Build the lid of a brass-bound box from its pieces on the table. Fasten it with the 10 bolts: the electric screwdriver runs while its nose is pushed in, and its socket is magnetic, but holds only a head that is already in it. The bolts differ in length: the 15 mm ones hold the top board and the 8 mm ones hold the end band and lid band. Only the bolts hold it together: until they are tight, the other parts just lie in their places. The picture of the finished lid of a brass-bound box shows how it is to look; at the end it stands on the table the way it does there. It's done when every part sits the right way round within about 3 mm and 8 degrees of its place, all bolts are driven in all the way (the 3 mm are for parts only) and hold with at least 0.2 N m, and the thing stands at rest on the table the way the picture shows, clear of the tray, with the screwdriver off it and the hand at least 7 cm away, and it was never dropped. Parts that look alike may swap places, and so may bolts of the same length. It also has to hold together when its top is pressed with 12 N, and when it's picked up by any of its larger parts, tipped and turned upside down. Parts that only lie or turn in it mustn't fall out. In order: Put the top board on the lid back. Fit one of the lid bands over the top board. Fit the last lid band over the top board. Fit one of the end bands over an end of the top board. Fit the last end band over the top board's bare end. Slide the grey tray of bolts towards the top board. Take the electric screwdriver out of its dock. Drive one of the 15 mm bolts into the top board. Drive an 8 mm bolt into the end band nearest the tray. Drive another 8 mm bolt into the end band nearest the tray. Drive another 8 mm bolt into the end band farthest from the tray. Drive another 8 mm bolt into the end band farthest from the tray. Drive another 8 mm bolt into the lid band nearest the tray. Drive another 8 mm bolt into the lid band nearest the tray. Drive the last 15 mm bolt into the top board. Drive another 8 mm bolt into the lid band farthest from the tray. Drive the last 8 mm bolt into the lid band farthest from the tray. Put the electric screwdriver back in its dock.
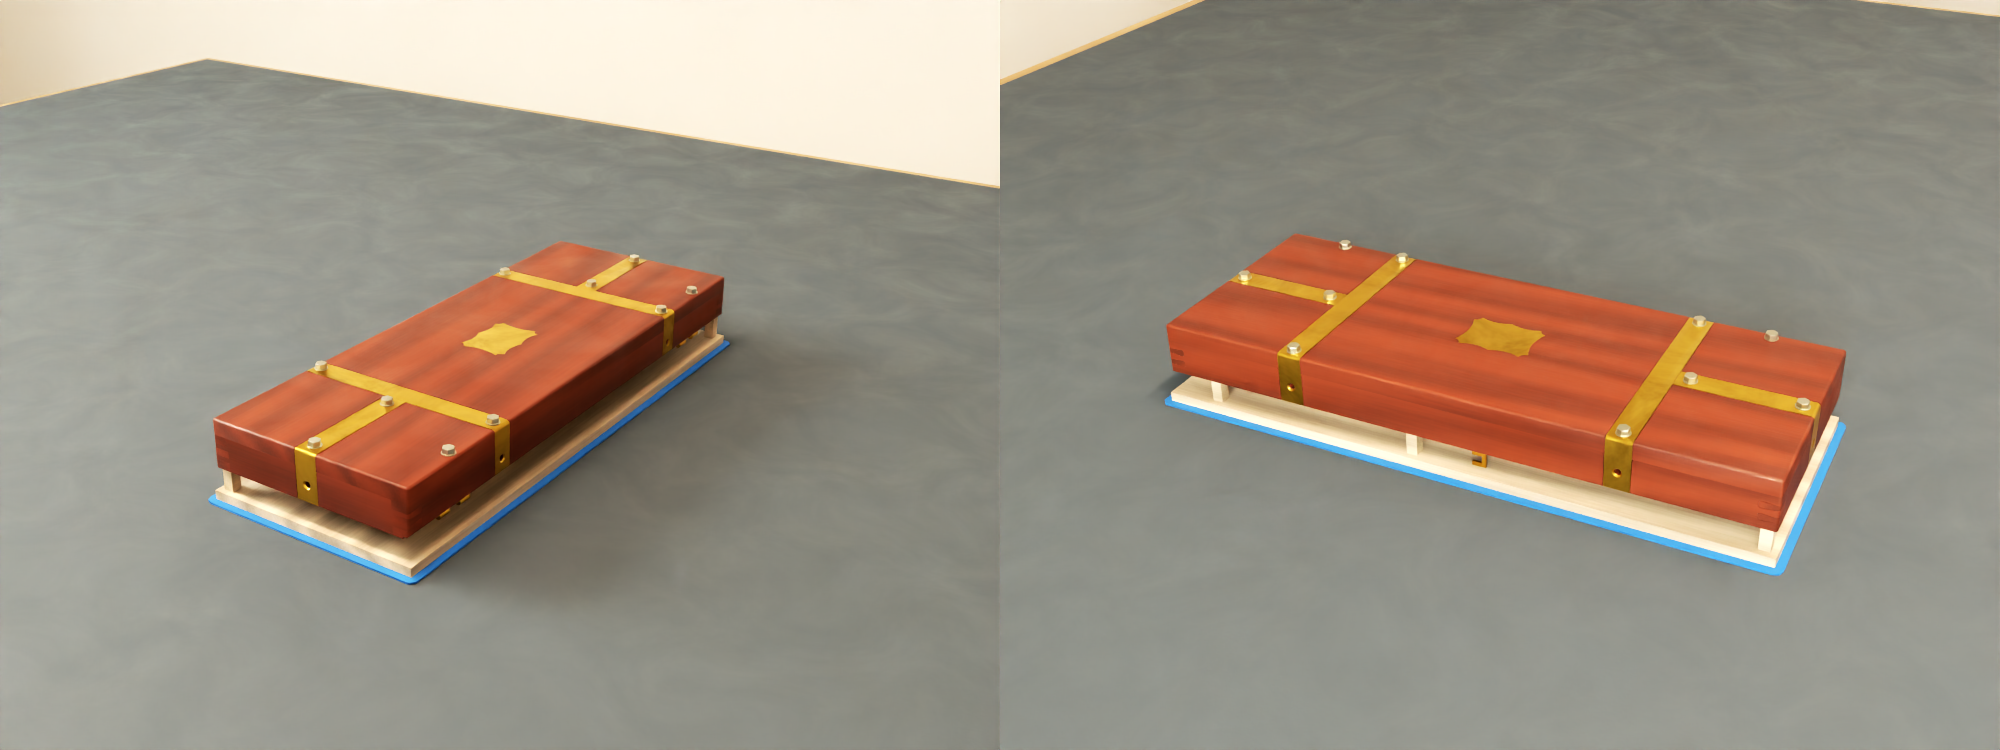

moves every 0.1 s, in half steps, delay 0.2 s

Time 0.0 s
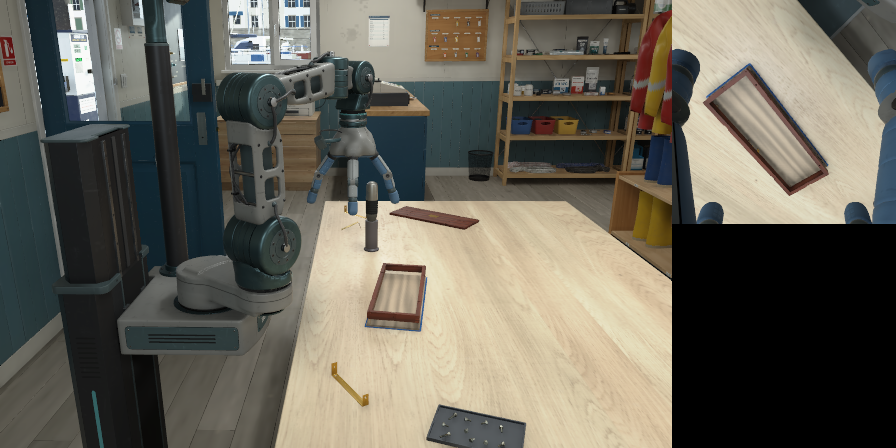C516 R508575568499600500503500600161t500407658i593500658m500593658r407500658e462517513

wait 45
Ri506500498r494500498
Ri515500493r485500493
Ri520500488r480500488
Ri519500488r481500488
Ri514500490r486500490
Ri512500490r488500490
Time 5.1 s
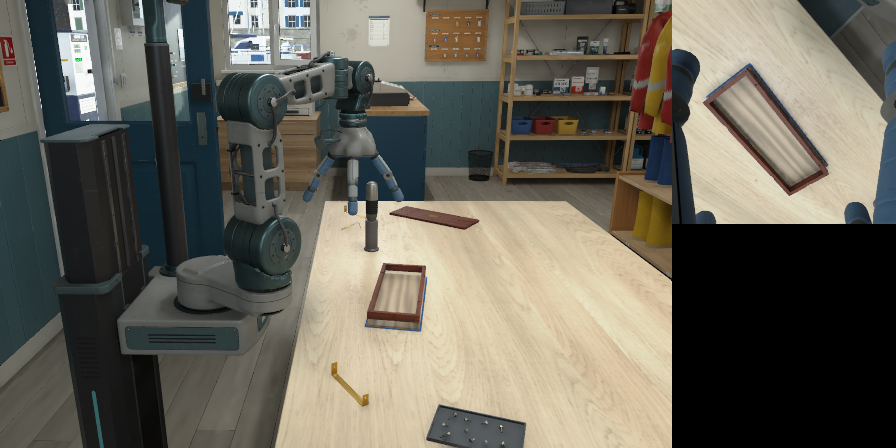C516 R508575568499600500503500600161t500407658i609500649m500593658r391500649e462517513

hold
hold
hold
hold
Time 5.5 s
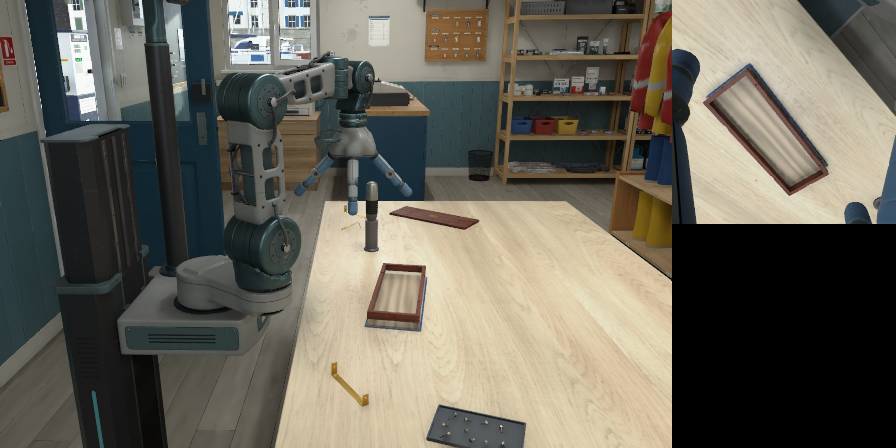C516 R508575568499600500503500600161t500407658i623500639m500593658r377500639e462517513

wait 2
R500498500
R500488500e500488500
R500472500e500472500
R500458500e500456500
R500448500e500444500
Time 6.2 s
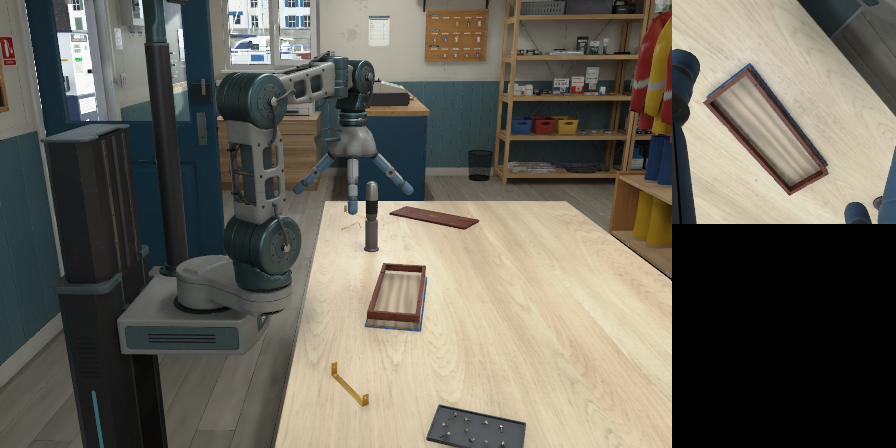C516 R508574568499600500503500600161t500407658i624500638m500593658r376500638e462514513

R500442500e500438500
R500442500e500434500
R500448500e500434500
R500458500e499440499
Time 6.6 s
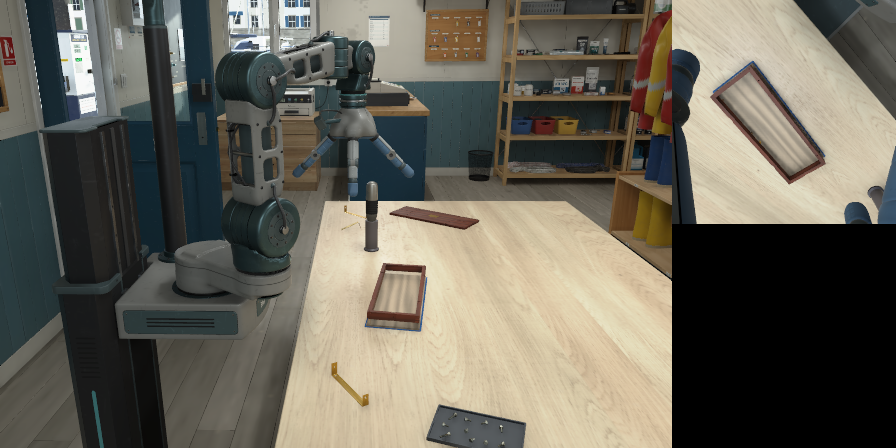C516 R508562568499600500503500600161t500407658i624500638m500593658r376500638e462504513

R500472500e499454499
hold
hold
hold
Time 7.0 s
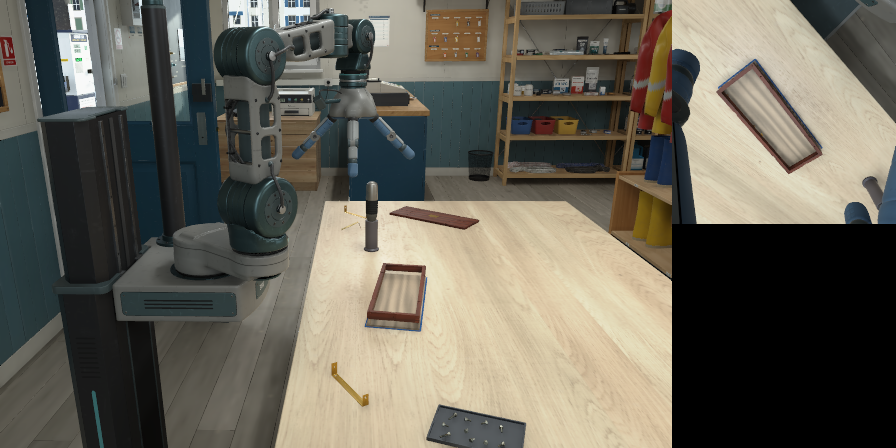C516 R508554568499600500503500600161t500407658i624500638m500593658r376500638e462495513

hold
hold
hold
hold
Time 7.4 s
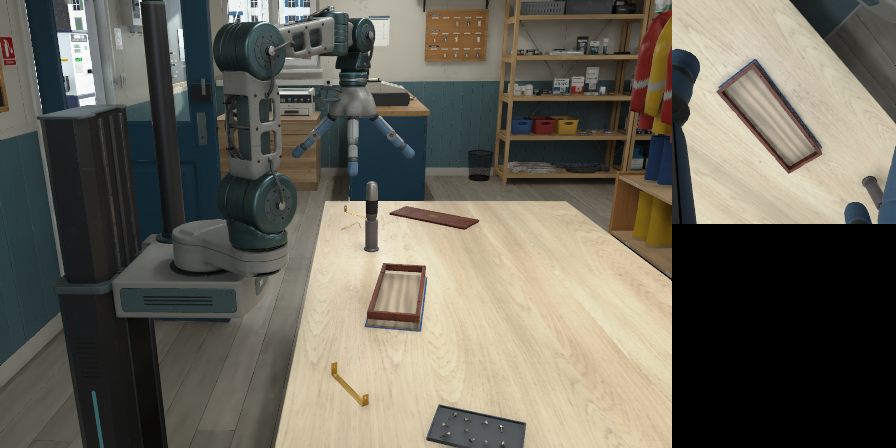C516 R508554568499600500503500600161t500407658i624500638m500593658r376500638e462496513

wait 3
R500500497 B500500496
R502500493500502500500 B500500489
R503500486500504500500 B500500481
R506500480500506500500 B500500474
R505500479500506500500 B500500468
R504500480500506500500 B500500462
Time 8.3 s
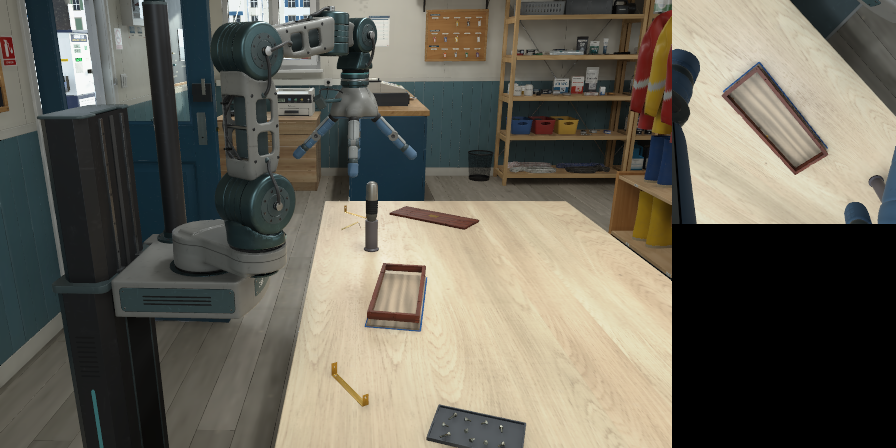C516 R509554563499600500509500600161t500407658i624500638m500593658r376500638e460496510

R504498480500506500500 B500500457
R504498480500506500500 B500500451
R501500480500506500500 B500500446
R499500482500506500500 B500500441
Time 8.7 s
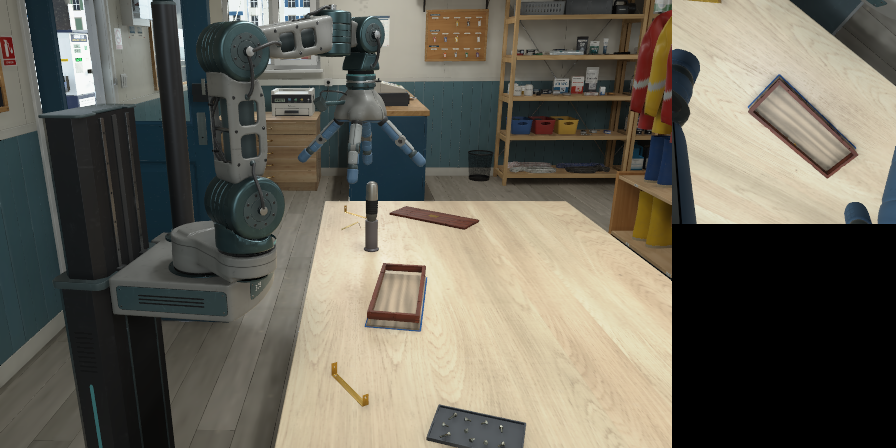C516 R512554547499600501526500597161t500407658i624500638m500593658r376500638e454496503

R499500484500504500500 B500500436
R498500486500504500500 B500500432
R498500486500504500500 B500500428
R496498487500504500500 B500500425
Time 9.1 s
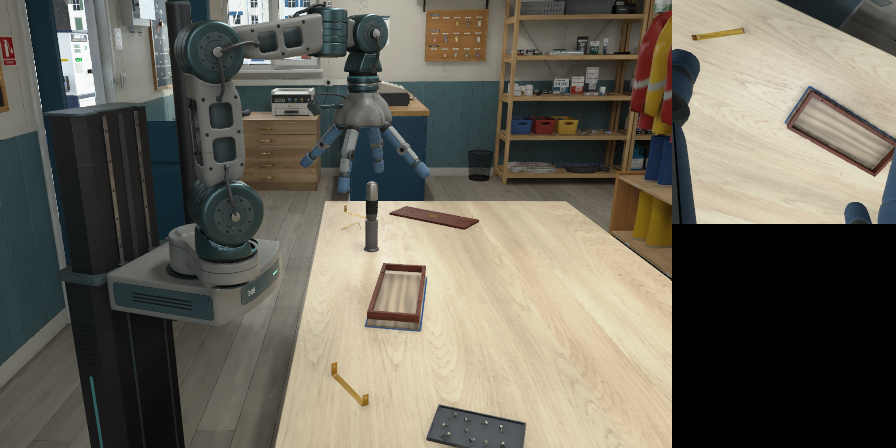C516 R511555525499600501547500589161t500407658i624500638m500593658r376500638e444496496

R498500489500504500500 B500500422
R497500491 B500500420
R496500493500502500500 B500500419
R497498494500502500500 B500500417
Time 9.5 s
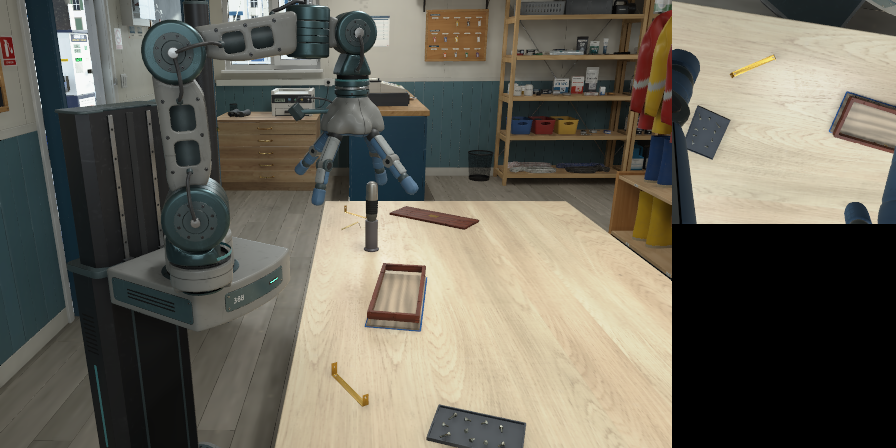C516 R504555501500600501568500573161t500407658i624500638m500593658r376500638e431496490

R499498496500502500500 B500500416
R497500497 B500500417
B500500418
R501500501 B500500418
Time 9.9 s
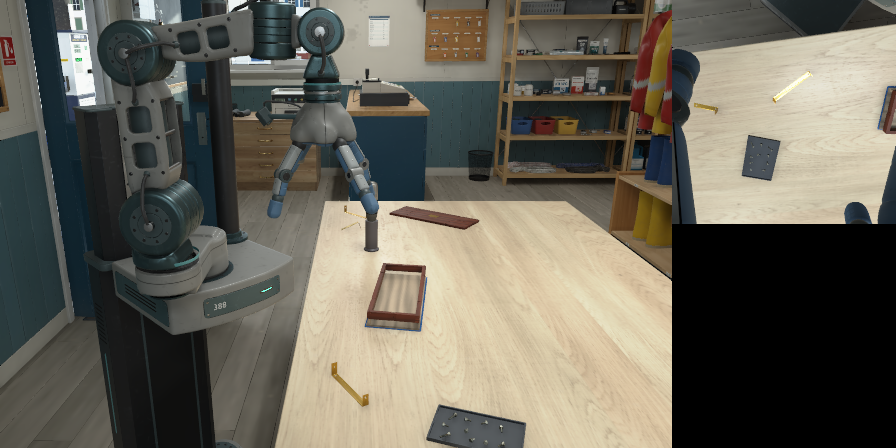C516 R490554479500600501585500553161t500407658i624500638m500593658r376500638e417496488

B500500420
R503500503 B500500423
R504500504500498500500 B500500426
R507500504 B500500429
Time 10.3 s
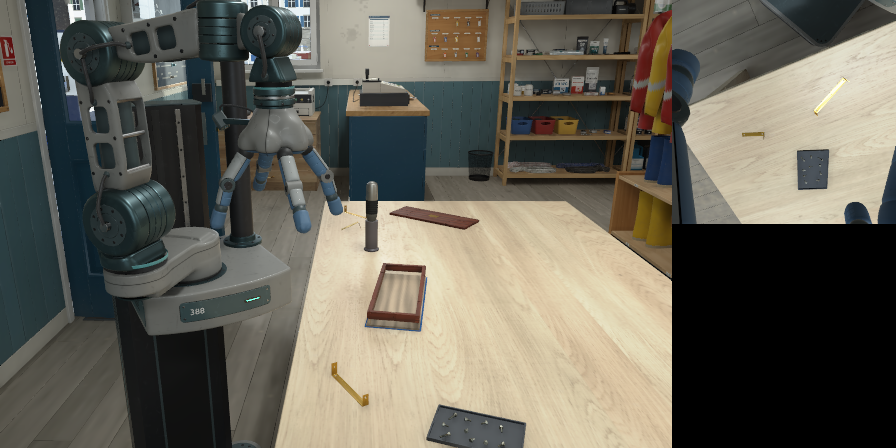C516 R473554463500600501595500530161t500407658i624500638m500593658r376500638e405496489

R508500506500496500500 B500500433
R511498506 B500500437
R511498506500496500500 B500500442
R513500505500496500500 B500500447
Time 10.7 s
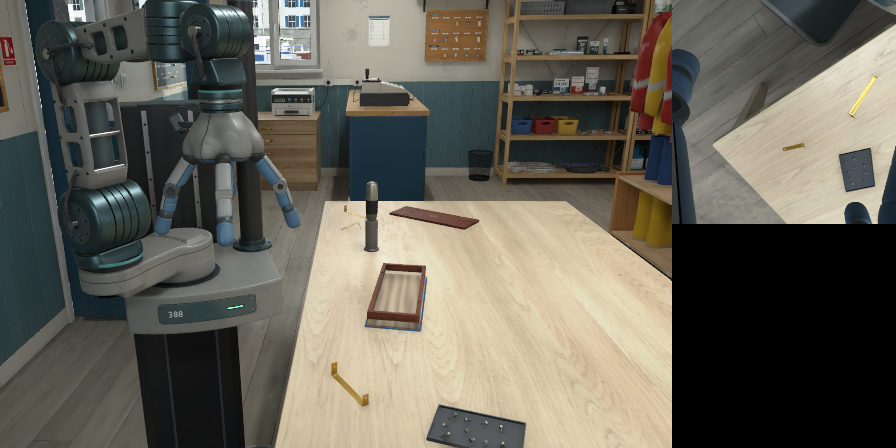C516 R456555453500600501599500511161t500407658i624500638m500593658r376500638e395496492

R514500506500496500500 B500500453
R517500506500496500500 B500500458
R517500506500494500500 B500500464
R518500505500494500500 B500500471
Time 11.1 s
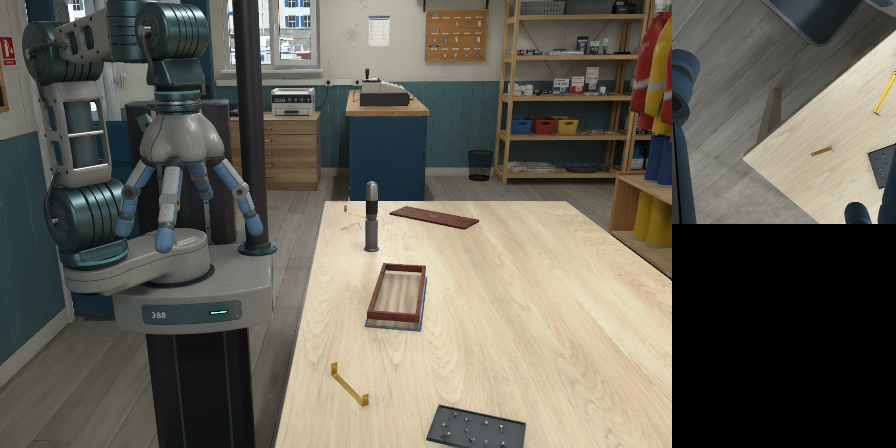C516 R445554449500600501600500498161t500407658i624500638m500593658r376500638e389496494

R518500505500494500500 B500500478
R520500506500494500500 B500500484
R520500506500494500500 B500500490
R520500506500494500500
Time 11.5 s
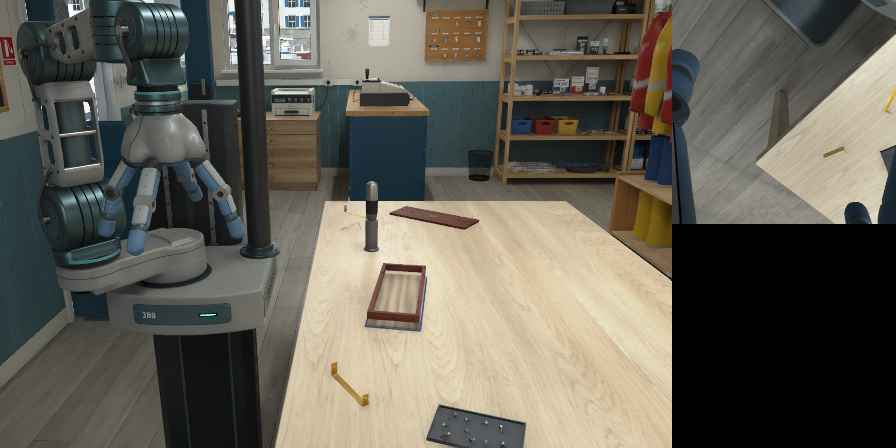C516 R441554448500600501600500494161t500407658i624500638m500593658r376500638e387496495

R518500505500494500500 B496500500
R514500503 B489500501
R510500505500498500500 B482500501
B476500501
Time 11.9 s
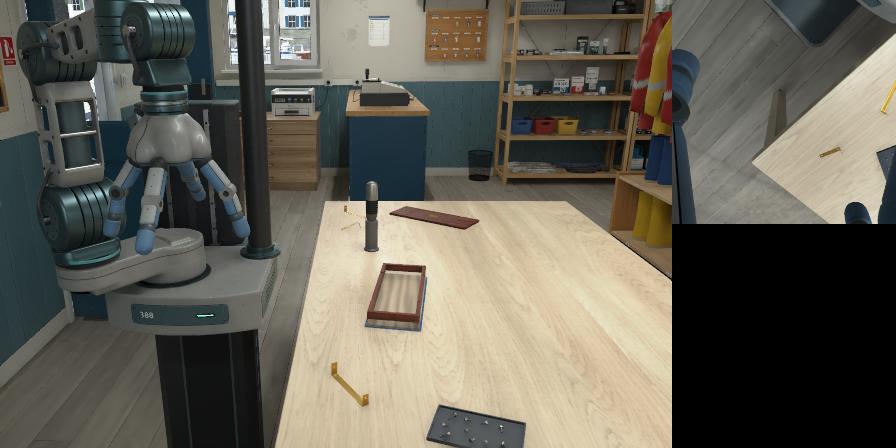C516 R444555449500600501600500497161t500407658i624500638m500593658r376500638e389496496

R501500501 B470500501
B465500501
B459500501
B453500500
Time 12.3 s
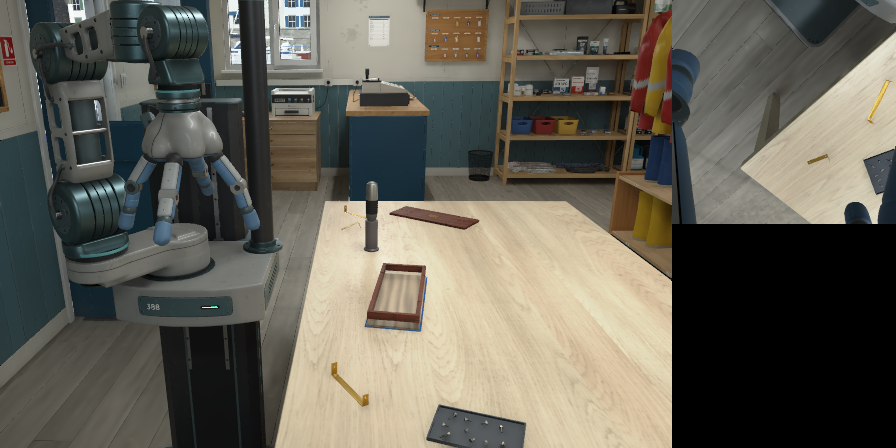C516 R445555461500600501600500498161t500407658i624500638m500593658r376500638e389496508

R499498501 B448500500
R499498501 B444500500
B440500501
B437500501
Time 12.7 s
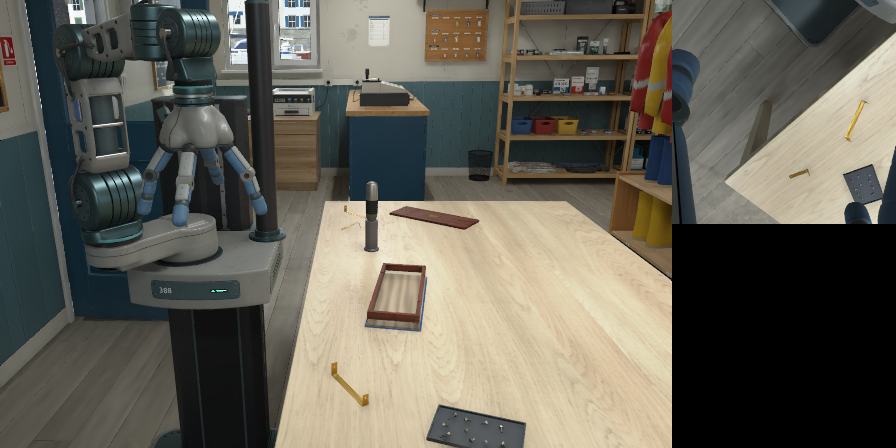C516 R445554483500600501600500498161t500407658i624500638m500593658r376500638e390496531

R501500501 B434500501
B432500501
B430500500
B429500500
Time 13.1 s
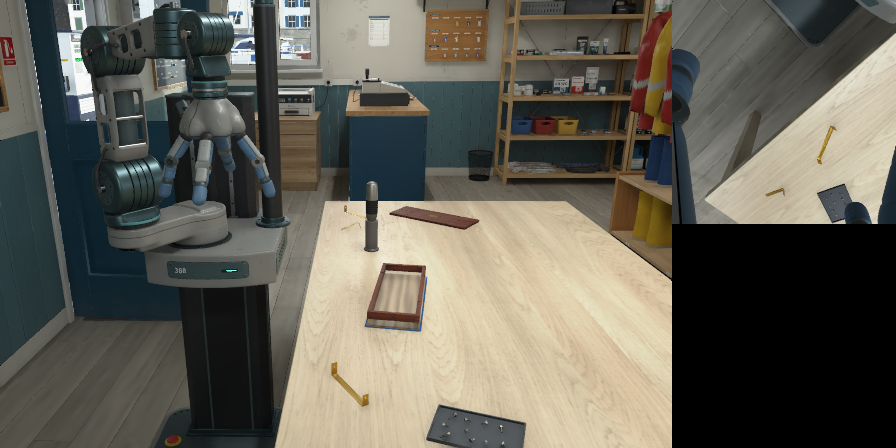C516 R446554512500600501600500498161t500407658i624500638m500593658r376500638e391496560

B429500501
B429500501
B430500501
B431500500
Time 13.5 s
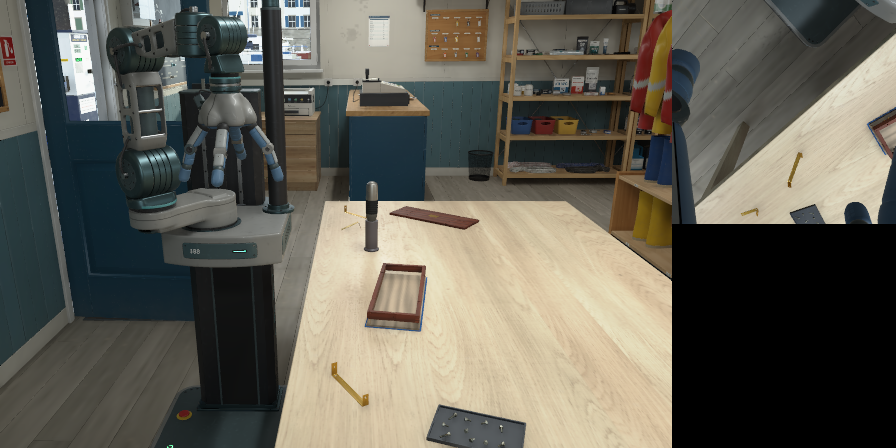C516 R447554543500600501600500498161t500407658i624500638m500593658r376500638e391496592

R499500499 B433500500
B436500501
R500500500 B440500501
B443500501
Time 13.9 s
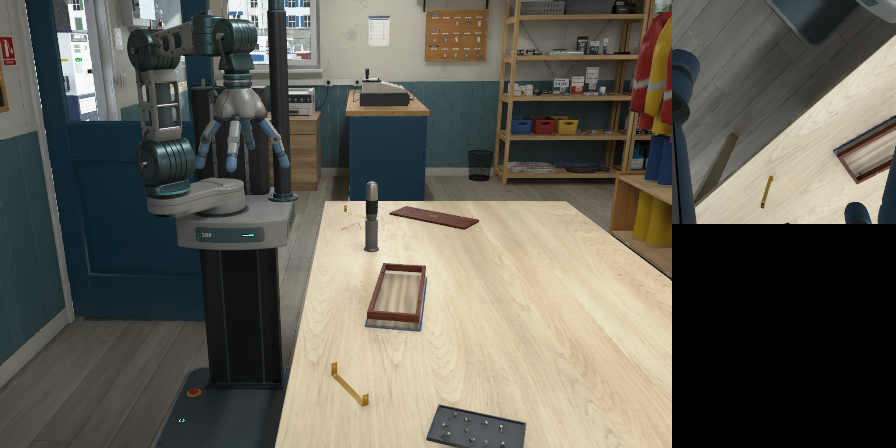C516 R448554574500600501600500498161t500407658i624500638m500593658r376500638e392496622

B447500500
B452500500
B457500500
B463500500
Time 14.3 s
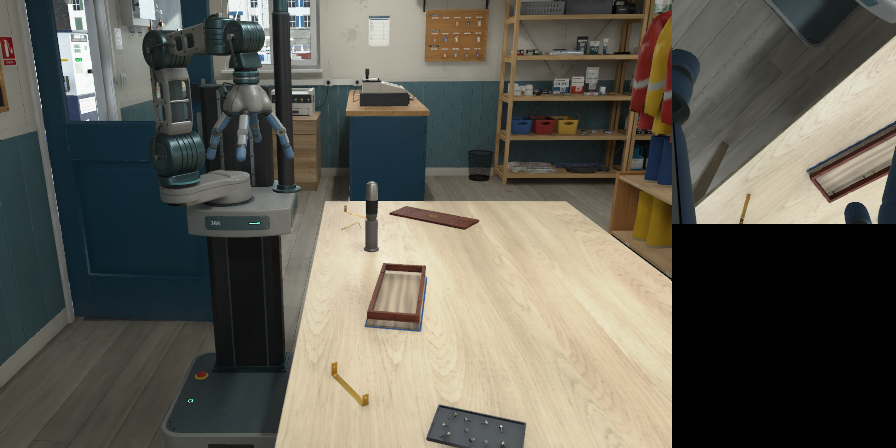C516 R448554599500600501600500498161t500407658i624500638m500593658r376500638e392496645

R499500499 B469500500
B475500501
B481500501
B487500500
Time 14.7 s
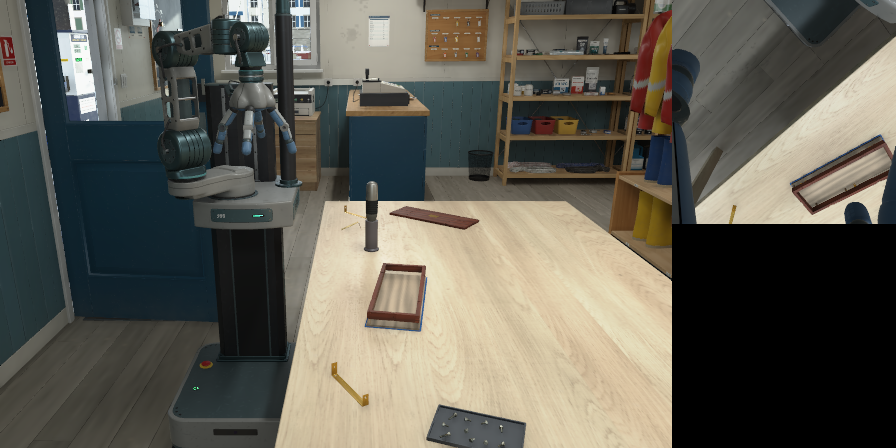C516 R448554614500600501600500499161t500407658i624500638m500593658r376500638e392496660

hold
B499500502
R504502499500498500500 B500500507
R511500503500496500500 B500500515
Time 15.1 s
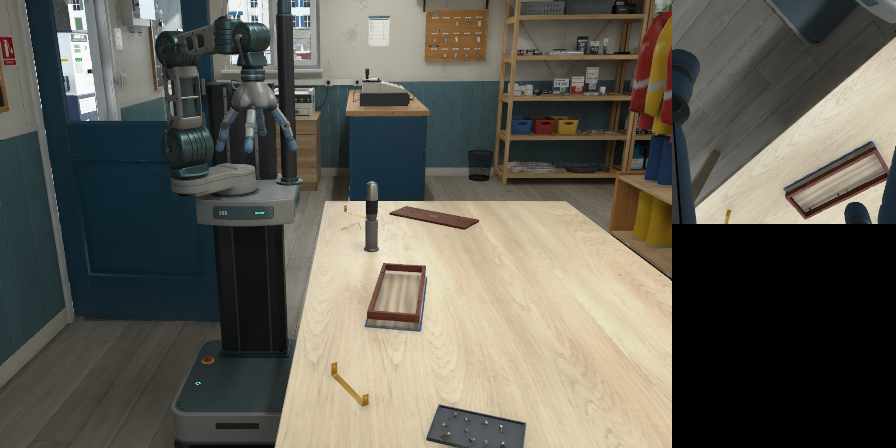C516 R448554619500600501600500499161t500407658i624500638m500593658r376500638e392496663

R517498506500494500500 B500500522
R520500506500494500500 B500500529
R519500509500494500500 B500500534
R519500509500494500500 B500500540
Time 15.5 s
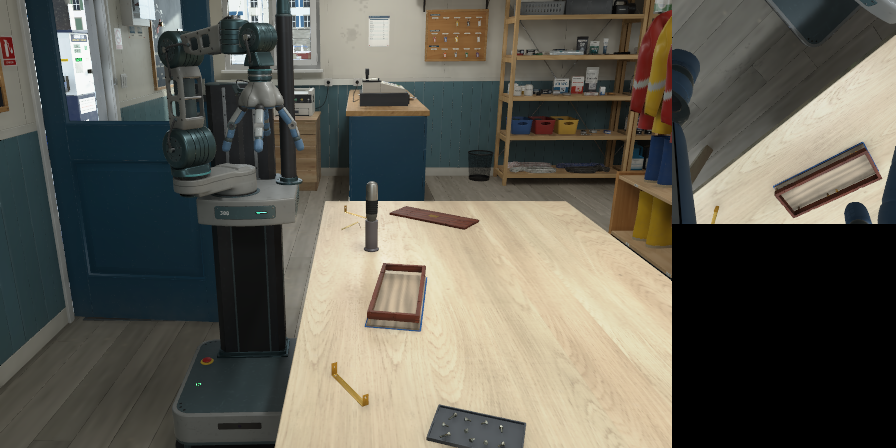C516 R455554621500600501600500507161t500407658i624500638m500593658r376500638e397496661

R518500508500494500500 B500500546
R517500509500494500500 B500500552
R515500510 B500500557
R514500509500496500500 B500500562
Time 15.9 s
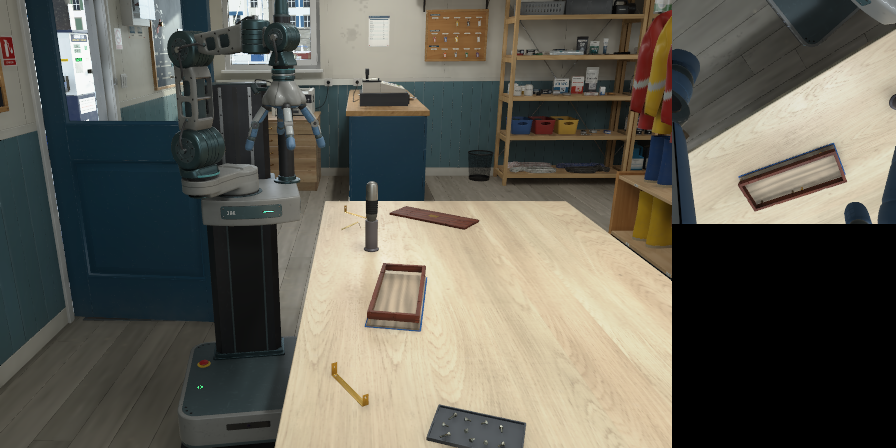C516 R470554629500600501597500524161t500407658i624500638m500593658r376500638e406496657

R512500510499494499500 B500500566
R511500509 B500500570
R510500510500496500500 B500500573
R508500509500496500500 B500500576
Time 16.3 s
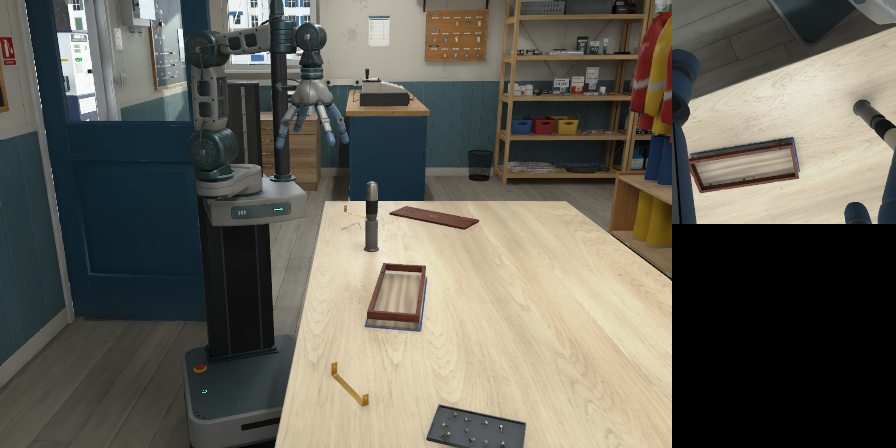C516 R488554643500600501589499546161t500407658i624500638m500593658r376500638e419496655

R505500509500496500500 B500500579
R504500507 B500500581
R504500507500498500500 B500500583
R503500506 B500500583
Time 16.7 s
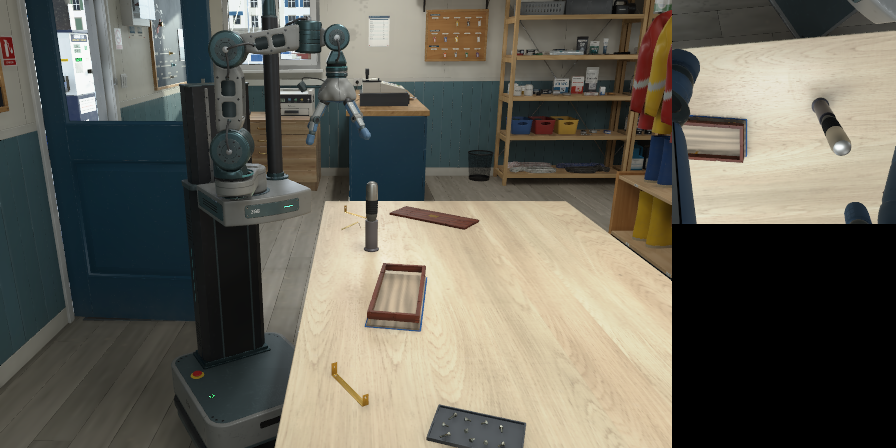C516 R503554663500600501574500567161t500407658i624500638m500593658r376500638e433496657

R501500504500498500500 B500500584
B500500583
B500500582
B500500581
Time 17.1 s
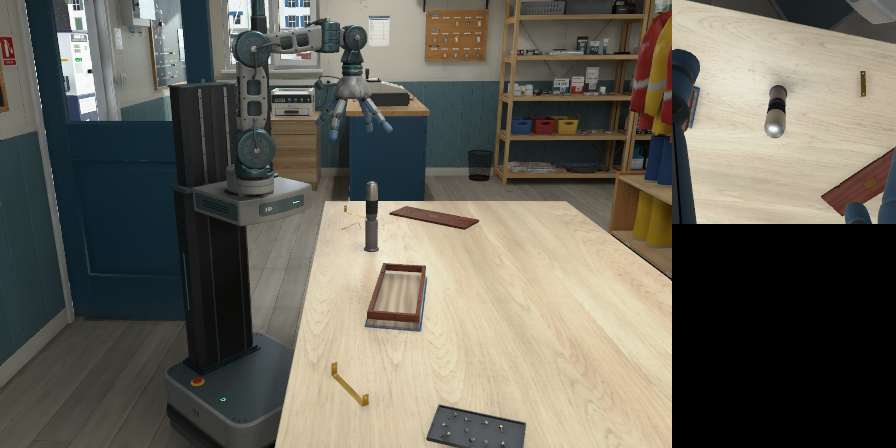C516 R512554688499600501553500585161t500407658i624500638m500593658r376500638e447496663

R499498496500502500500 B500500579
R499498493 B500500576
R500500492500502500500 B500500573
R500500492500502500500 B500500569
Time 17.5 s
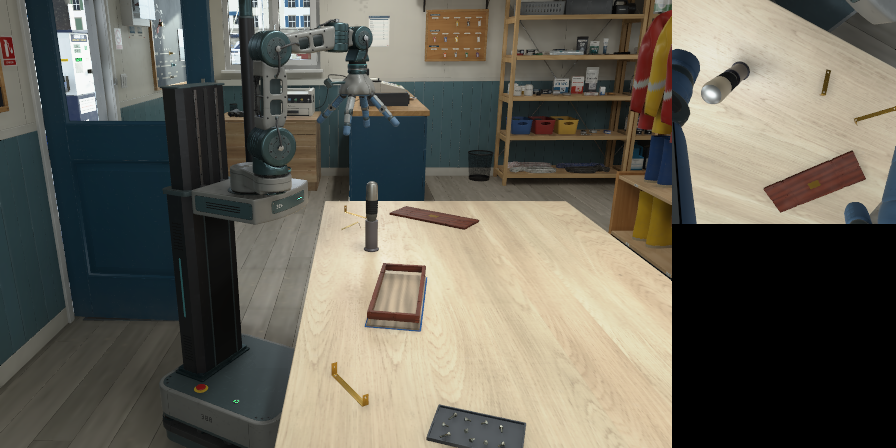C516 R515554711499600500532500595161t500407658i624500638m500593658r376500638e457496671

R500500492500504500500 B500500565
R500500489500504500500 B500500560
R502500485500504500500 B500500556
R503500483500504500500 B500500550
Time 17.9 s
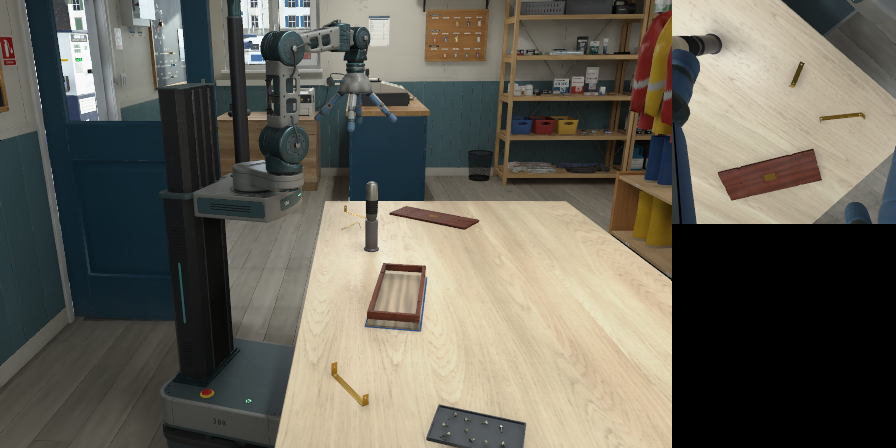C516 R513554729499600500513500599161t500407658i624500638m500593658r376500638e464496679

R505500485500504500500 B500500545
R505500485500506500500 B500500538
R503500483500506500500 B500500532
R505500482500506500500 B500500526
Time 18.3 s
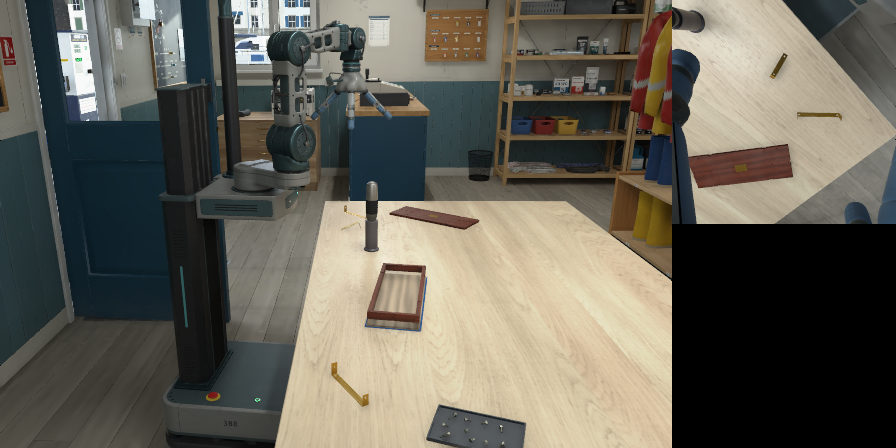C516 R511554740499600500501500600161t500407658i624500638m500593658r376500638e467496684

R506500480500506500500 B500500520
R506500480500506500500 B500500513
R506500480500506500500
R506498480500506500500
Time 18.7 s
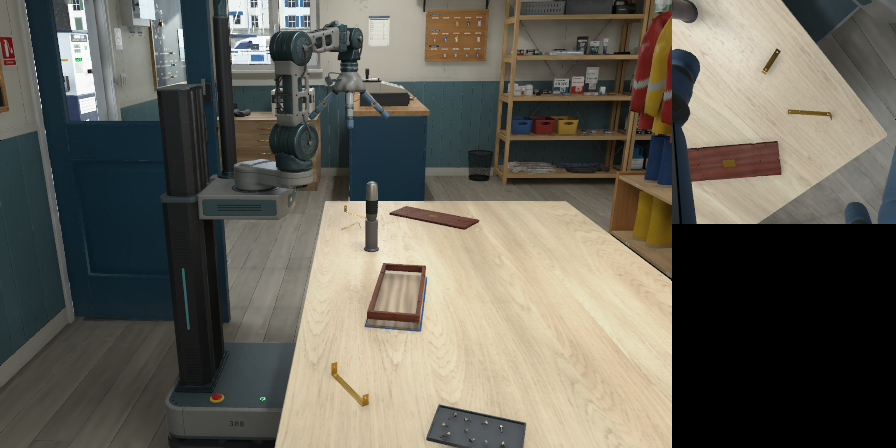C516 R509555743499600500499500600161t500407658i624500638m500593658r376500638e467496685

R506500483500504500500
R503500489500504500500
hold
hold
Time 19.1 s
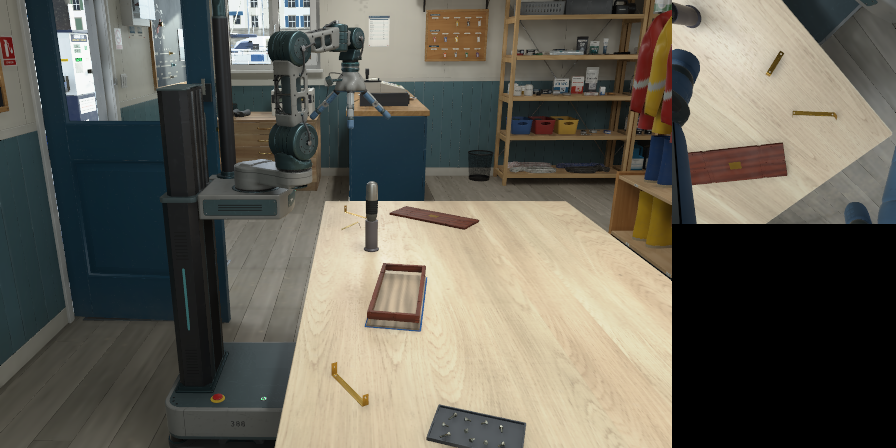C516 R511555739499600500502500600161t500407658i624500638m500593658r376500638e466496684

R500500500
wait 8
Rt500502500m500498500
R510508502500502500500t500512500m500488500
R522522506500506500500
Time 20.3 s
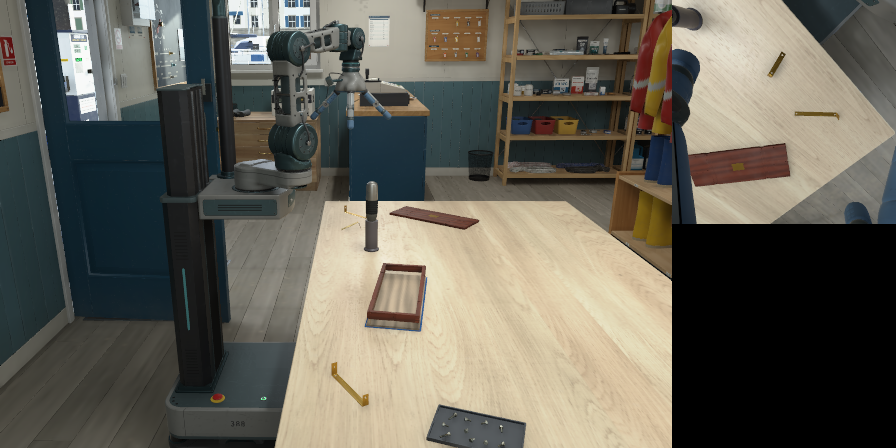C516 R511554739499600500503500600161t500407658i624500638m500593658r376500638e466496683

R541538511500510500500t500511499m500489499
R557548518500514500500t500511499m500490499
R569556521500516500500t500512500m500489500
R574562521501516499500t500513500m500488500
